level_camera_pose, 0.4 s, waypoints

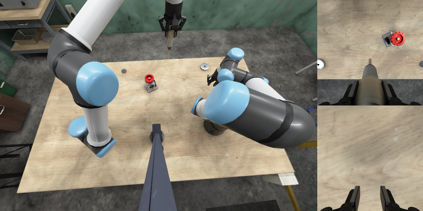R 404 740 485, -2 100 0, -98 -2 17, 34. L 66 427 602, 0 100 0, -100 0 -6, 37. Camera 839, 0 92 38, 100 0 0
R601685371498600500402498517034 L517607400500600500400500494037

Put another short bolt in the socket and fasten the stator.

R623688370500600500411500546026 L517607400500600500400500494028
